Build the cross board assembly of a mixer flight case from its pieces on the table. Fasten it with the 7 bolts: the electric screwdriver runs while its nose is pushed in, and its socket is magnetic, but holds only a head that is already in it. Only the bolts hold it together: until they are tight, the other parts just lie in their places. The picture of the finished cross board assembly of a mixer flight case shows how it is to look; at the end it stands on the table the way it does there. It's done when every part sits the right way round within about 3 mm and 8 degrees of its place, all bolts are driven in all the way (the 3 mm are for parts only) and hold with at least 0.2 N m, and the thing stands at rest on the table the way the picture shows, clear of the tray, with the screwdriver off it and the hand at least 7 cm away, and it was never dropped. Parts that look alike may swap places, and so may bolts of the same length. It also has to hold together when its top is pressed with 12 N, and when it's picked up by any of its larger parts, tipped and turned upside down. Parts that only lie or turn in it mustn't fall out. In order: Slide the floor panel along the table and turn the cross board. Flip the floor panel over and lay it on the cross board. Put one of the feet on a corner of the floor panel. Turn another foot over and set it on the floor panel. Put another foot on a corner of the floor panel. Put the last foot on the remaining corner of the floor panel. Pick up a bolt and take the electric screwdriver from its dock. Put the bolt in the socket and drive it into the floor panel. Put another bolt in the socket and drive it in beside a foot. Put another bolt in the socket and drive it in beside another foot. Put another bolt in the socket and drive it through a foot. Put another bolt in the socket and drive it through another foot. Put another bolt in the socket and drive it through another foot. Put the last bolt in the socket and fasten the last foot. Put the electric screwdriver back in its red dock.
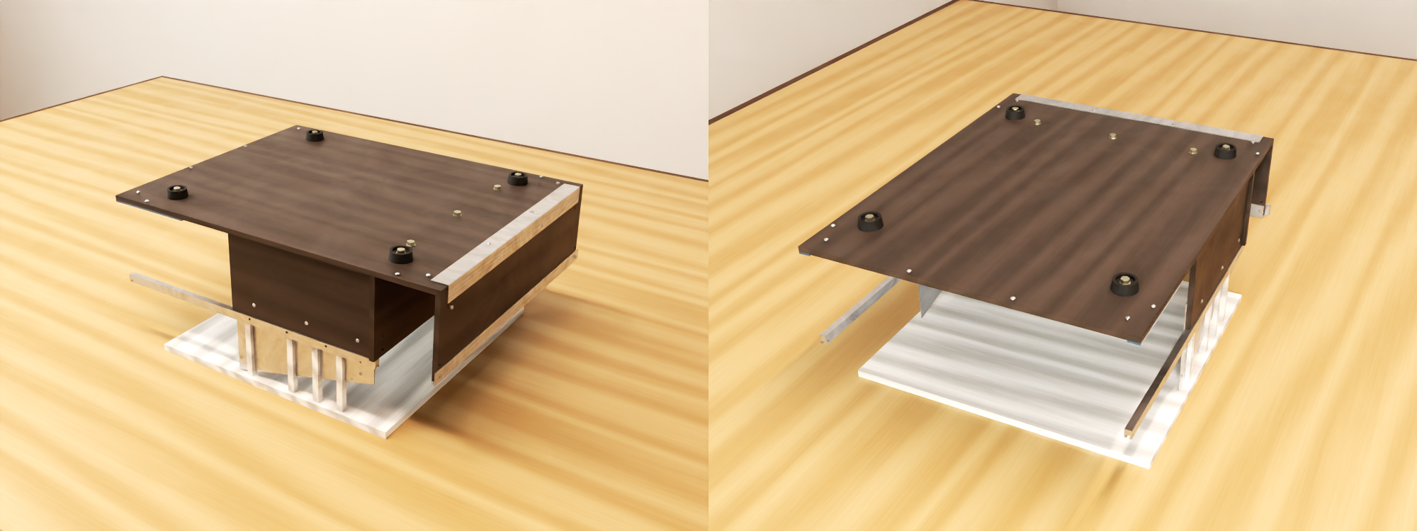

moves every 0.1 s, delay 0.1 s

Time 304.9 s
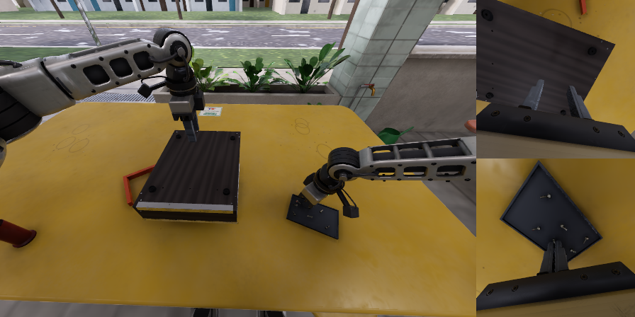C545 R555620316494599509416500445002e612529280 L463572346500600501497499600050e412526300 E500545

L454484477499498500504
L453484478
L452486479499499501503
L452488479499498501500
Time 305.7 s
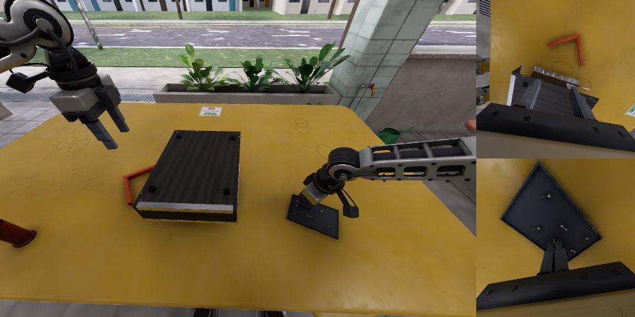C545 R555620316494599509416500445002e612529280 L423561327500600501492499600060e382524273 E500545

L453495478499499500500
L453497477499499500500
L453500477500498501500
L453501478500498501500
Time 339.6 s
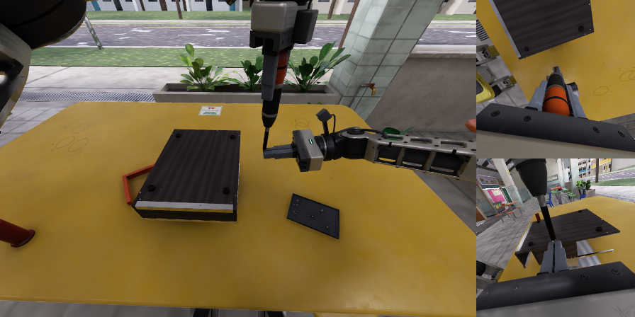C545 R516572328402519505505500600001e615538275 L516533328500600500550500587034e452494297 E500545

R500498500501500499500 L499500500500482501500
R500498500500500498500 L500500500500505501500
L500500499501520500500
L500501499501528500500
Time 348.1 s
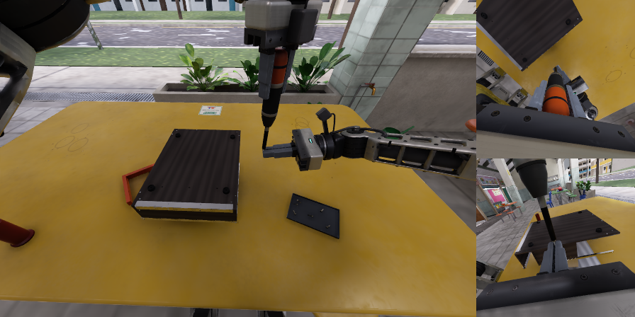C545 R515572328402519505505500600002e615537276 L516533328500600501578500563034e452495298 E500545

L500500500500461500500
L500500500500459500500
L500500500500458500500
L500500500500458500500
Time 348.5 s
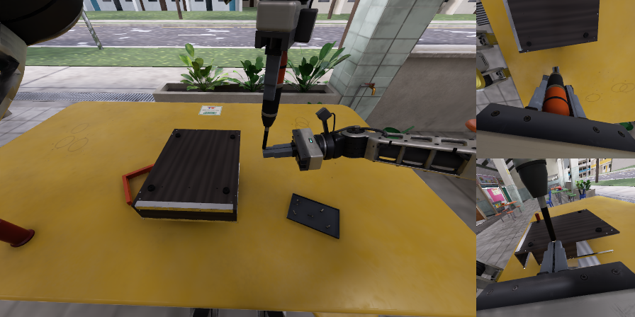C545 R515572328402519505505500600001e615537276 L516533328500600500533500594034e452494297 E500545

L500500499500459500500
R500499500500500500500
R500499499500500499500 L500500500500501500500e499497499
R500499499500500498500 L500499500500518500500
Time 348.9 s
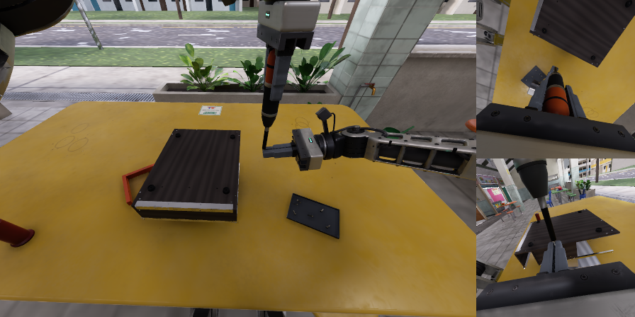C545 R515572328402519505505500600002e615537276 L515533328500600500481500598034e452492296 E500545

L500499500500527500500
L500500500500533499500
L500500500500537499500
L500499500500540499500
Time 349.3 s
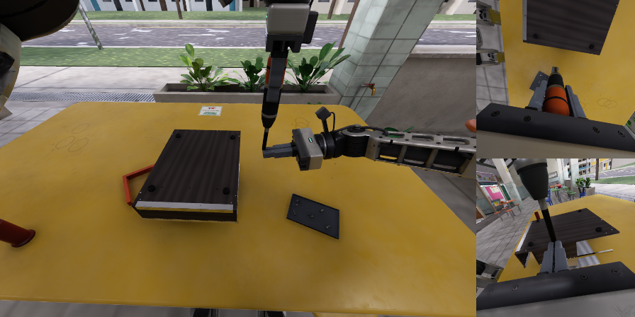C545 R515572328402521505505500600001e615536276 L515534328500600500518500598034e452493297 E500545

L500499500500540500500
L500499500500528500500
hold
R500500500 L500499500500502500500
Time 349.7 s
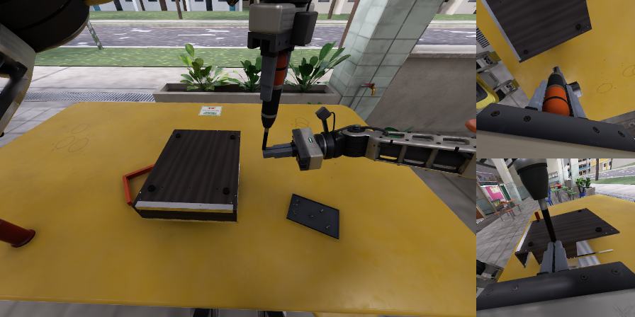C545 R515572328402521505505500600001e615536276 L516534328500600500565500576034e452496298 E500545

hold
hold
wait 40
R500500500500500500514
R500500500500500500509
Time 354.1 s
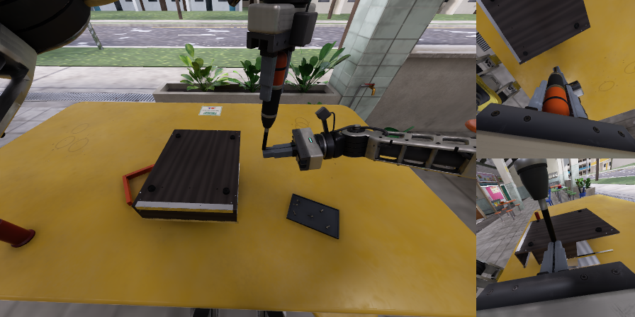C545 R515572328402521505505500600001e615537276 L516534328500600500566500575034e452496298 E500545

hold
hold
R501500499
R507500499
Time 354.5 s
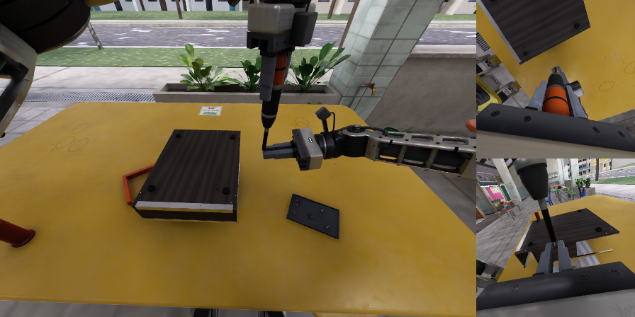C545 R515572328402521505505500600010e615537276 L516534328500600500566500575034e452496298 E500545

R515501498500500499500 L500498499
R521504495500499496500 L500492499
R522506490501497491500 L497486498500502500500
R521508487501495487500 L486485494500505500500
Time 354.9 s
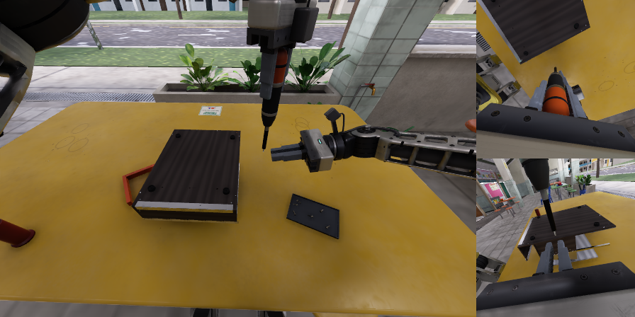C545 R522574326403525504504500600010e618536272 L515532328500600500566500575034e452495298 E500545

R520510486501494485500e505481493 L475488491500509500500
R519510486501494483500 L465491488500513500500e461493496
R519509485502494483500 L459493485500516500500e455491490
R521510484501494483500e504486491 L456497483500517500500
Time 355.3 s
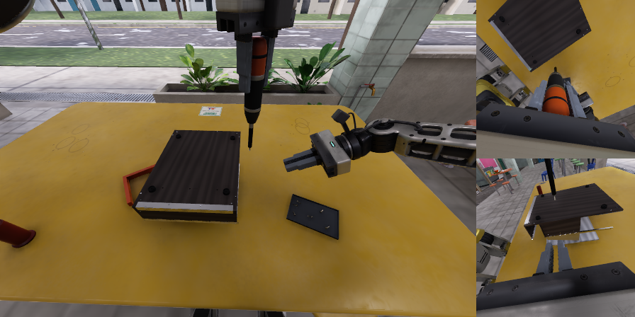C545 R531578320412547497495498600010e620529268 L504528324500600501577500563034e442492297 E500545

R522509485501494483500 L456501482500517500500
R521510485501494483500 L457510482499517500500
R520512486501494483500 L459516483499518500500e456513490
R519515487502494483500 L461520484500517501500
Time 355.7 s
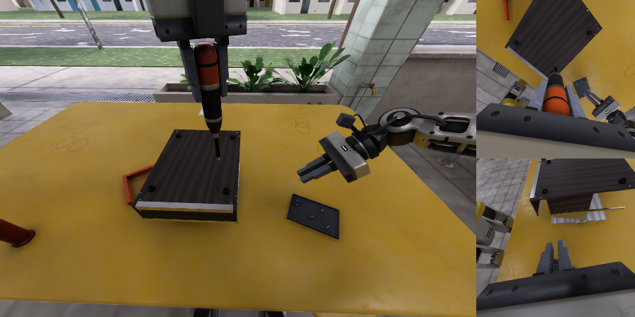C545 R540582314426567491486498599010e622523264 L485530316501600501591499542034e421493293 E500545

R518518488502494482500e501499498 L463521486500516501500
R518520489503494483500 L469520488499514500500
R517521490504494483500e501503499 L475519491499511500500
R517520491505494484500 L485516495500506500500
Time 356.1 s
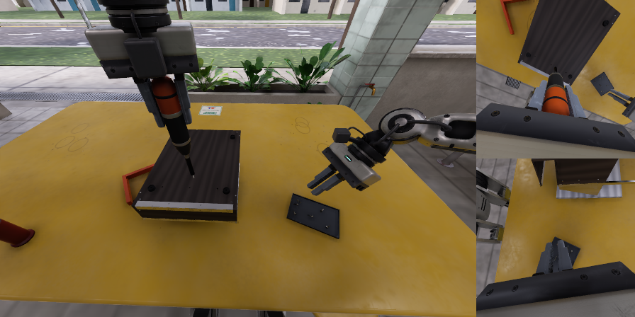C545 R547588309444582488478499598010e623522263 L472538311501600501597499522034e405500288 E500545

R517520491505494484500 L493512498500502500500
R518520491506494484500e501504499 L498506500
R517520490506494484500 L500502500
R517520490506495484500
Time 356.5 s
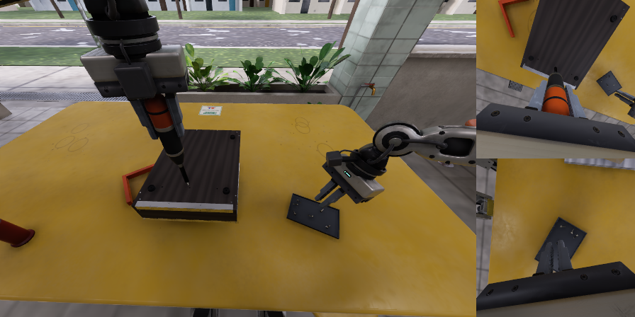C545 R556599305469595492468497595010e623524263 L467544310501600501599499517034e400504287 E500545

R516519491506495484500
R516518492506494484500e498507505
R516518492505494484500
R514515493505495487500e498508504
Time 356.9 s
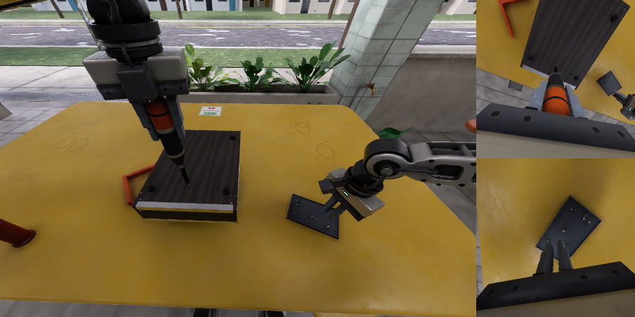C545 R563608301493600499459498591010e623526264 L467545310501600501599499517034e400505287 E500545

R511512494504496489500
R509508496503498492500e499507502
R506506497502498495500
R503503499501499497500
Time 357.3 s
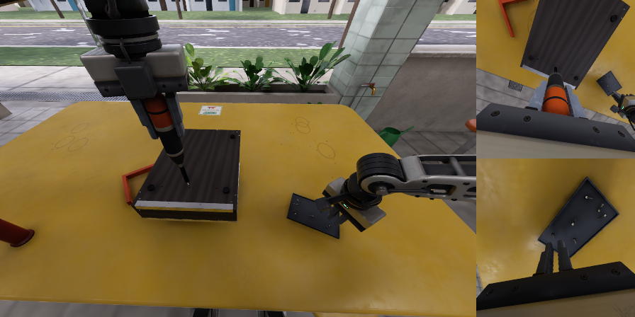C545 R567611299508600505455499589010e622528265 L467544310501600501599499517034e400504287 E500545

R501501500
hold
hold
hold
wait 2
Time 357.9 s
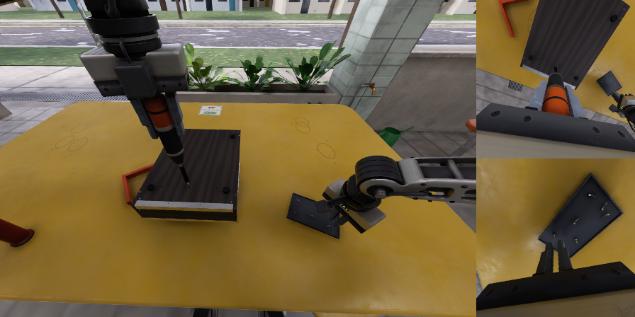C545 R568612299509599505454500589010e622528266 L467544310501600501599499517034e400504287 E500545

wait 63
L500502499
L501504498
L500504498
L500503499
L500502500
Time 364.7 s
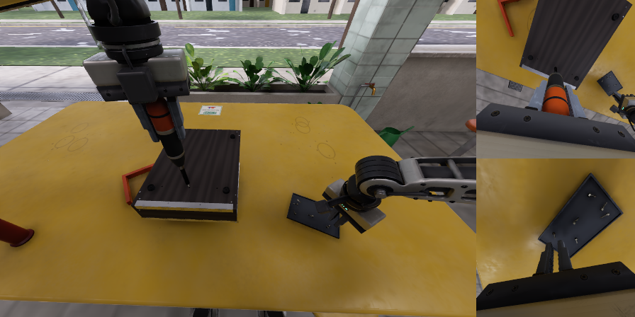C545 R568612299509599505454500589010e622528266 L468545309501600501599499517034e400504287 E500545

L501501500
L500501500
L500501500
L500501500
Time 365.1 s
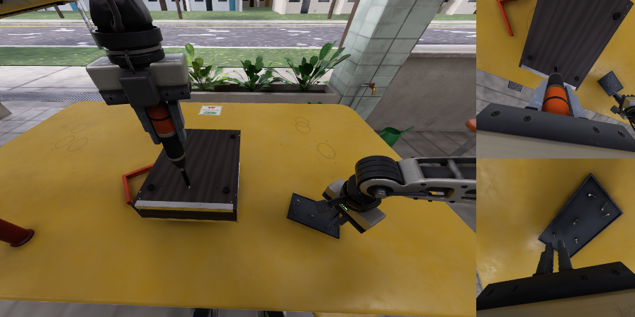C545 R568612299509599505454500589010e622528266 L468546309501600501599499517034e400505287 E500545

L500501500
L500501500
L499501500
L500502500
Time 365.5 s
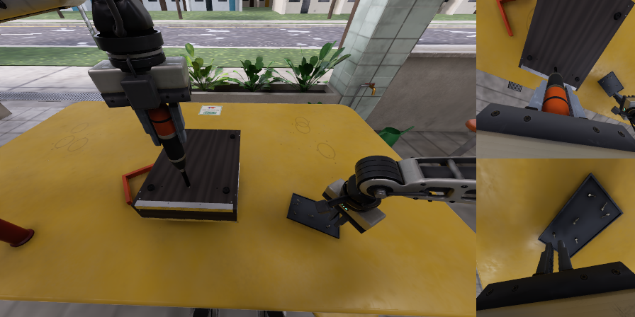C545 R568612299509599505454500589010e622528266 L468547309501600501599499517034e399505287 E500545

L500502500
L500502500
L500499500
hold
hold
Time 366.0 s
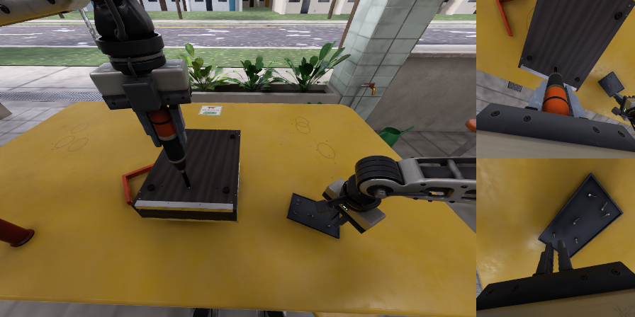C545 R568612299509599505454500589010e622528266 L468548309501600501599499517034e399506287 E500545

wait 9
R500501500
R500506500 L500501500
R500512500 L500502500
R499513500 L499504500
R499512500 L499505499
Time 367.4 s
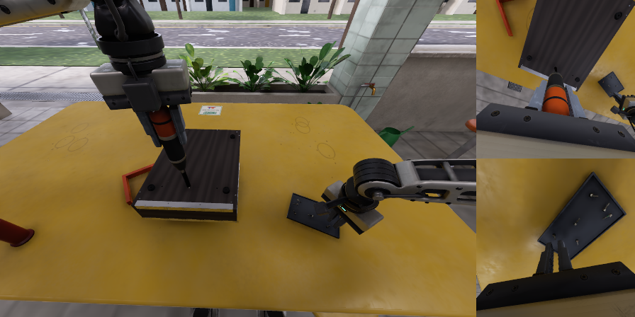C545 R568614299509599505454500589010e621529267 L468548309501600501599499517034e399506287 E500545

R500510500e500509501
R500508501 L500504499e501501501
Re500505499
R500502500500500500490 L500504501
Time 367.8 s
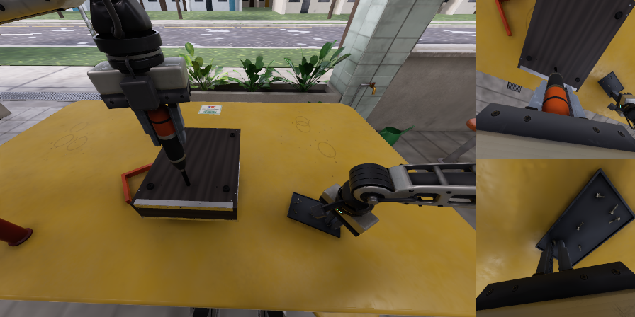C545 R567617299509599505454500589010e620531268 L467548309501600501599499517034e399506287 E500545

hold
R500502500 L499504501
hold
L500504500
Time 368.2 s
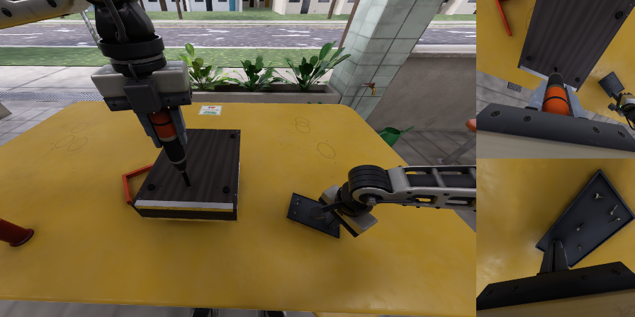C545 R567618299509599505454500589002e621532268 L468549309501600501599499517034e399506287 E500545

hold
hold
hold
L500504501
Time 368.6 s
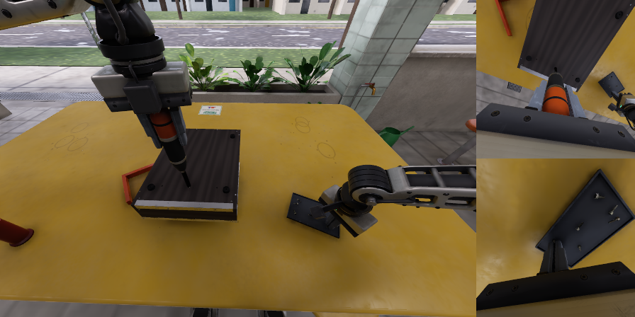C545 R567618299509599505454500589002e621532268 L468549309501600501599499517034e399506287 E500545

hold
hold
hold
hold
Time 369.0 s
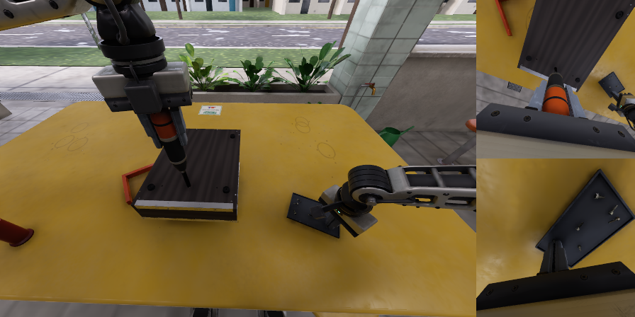C545 R567618299509599505454500589002e621532268 L468549309501600501599499517034e399506288 E500545

hold
hold
hold
hold
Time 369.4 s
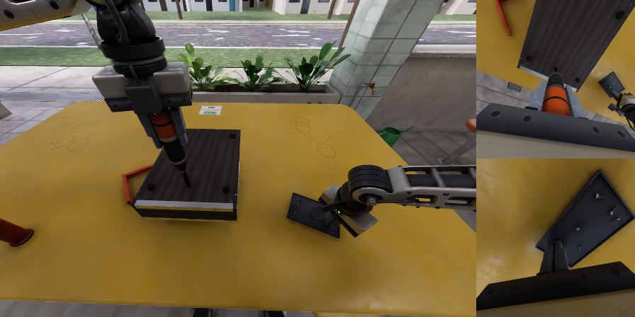C545 R567618299509599505454500589002e621532268 L468549309501600501599499517034e399506288 E500545

hold
hold
R500501500
R500494500
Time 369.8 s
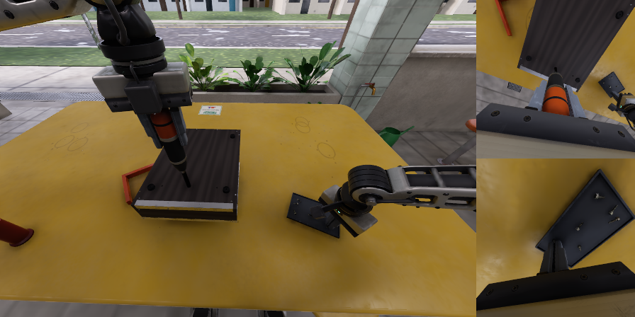C545 R567618299509599505454500589002e621532268 L468549309501600501599499517034e399506288 E500545

R499486501499501501500 L500504500
R495481503498502505500
R490480505497503509500 L500504500
R487481506495504513500
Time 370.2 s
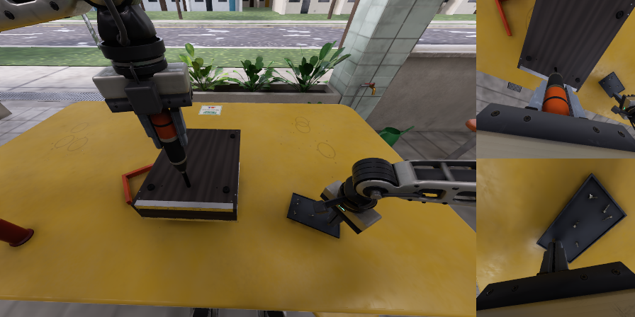C545 R566613299506600504455500589002e622530266 L468549309501600501599499517034e399507288 E500545

R484481507495505515500
R483480508495505516500
R482479508494505516500
R482479508494505516500 L499504500
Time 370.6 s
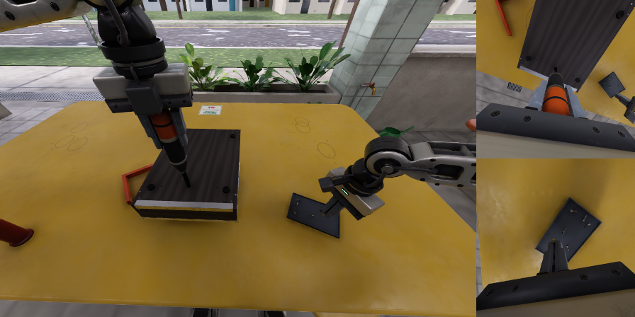C545 R560604302485599497462497592002e623529262 L468549309501600501599499517034e399507288 E500545

R483479508494505516500
R483478508494505517500
R483477508494505517500
R483478508494506516500
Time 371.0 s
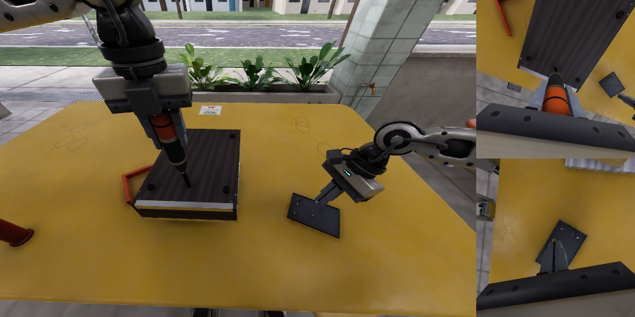C545 R552595305462592490469498595002e624528262 L468549309501600501599499517034e399507287 E500545

R483478507494506516500
R483478508495505516500e500498500
R483478510496505517500
R483479511498505517500
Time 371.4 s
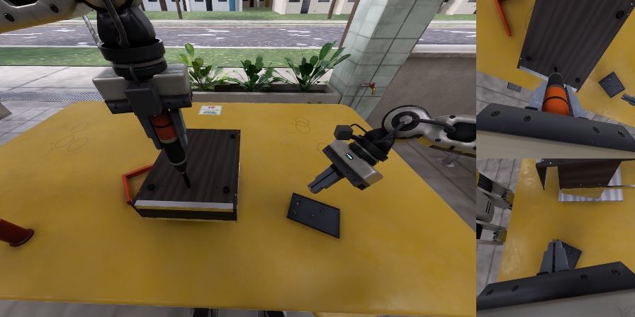C545 R545585309440579487478499598002e624529262 L468550309501600501599499517034e399507287 E500545

R482482511498505517500
R481487512498505517500
R479494513499505517500
R477498514499506517500
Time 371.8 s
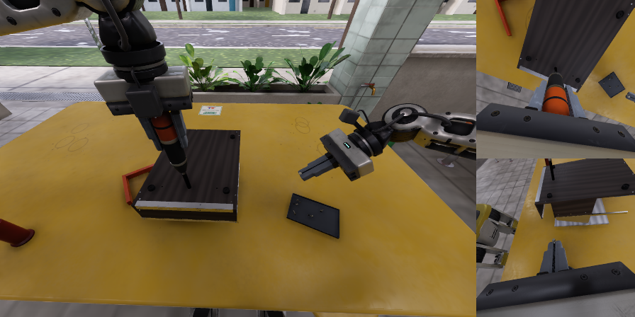C545 R538578313423563489485498599002e623531263 L468550309501600501599499517034e399507288 E500545

R476499514499506517500 L500503500500501501500
R476499514499505517500
R477499514499505517500
R477500514498506517500
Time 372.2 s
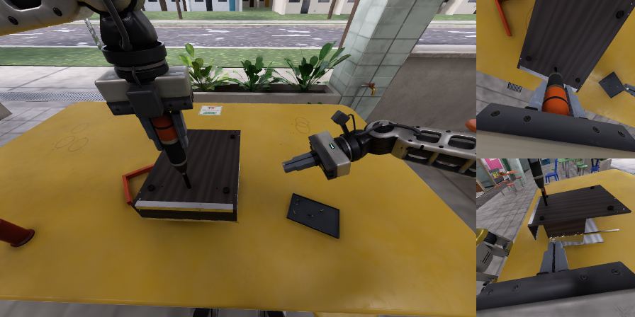C545 R527577320408539495494497600002e621537267 L468550309500600501599499517034e399507288 E500545

R479500515498506516500e490519511
R483500513499505514500
R487499511500504511500
R490500507499502508500
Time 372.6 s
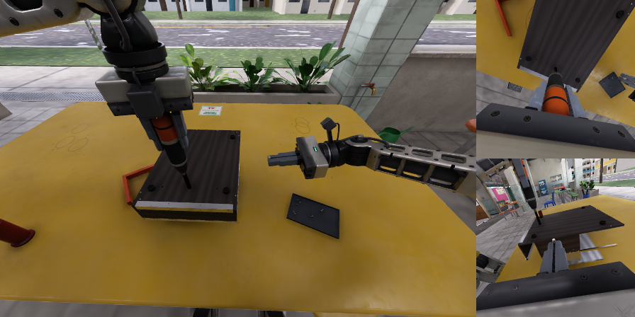C545 R518577326401516502502499600002e616546272 L468550309500600501599499517034e399507288 E500545

R493500505499501505500
R497500502500501503500
R499500501
hold
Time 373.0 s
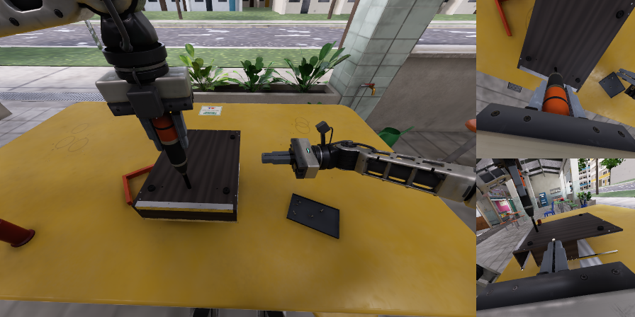C545 R515577328400508505505500600002e614550273 L468550309500600501599499517034e399507288 E500545

hold
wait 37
L499500500
L500497500500499500500
L500496500500496500500
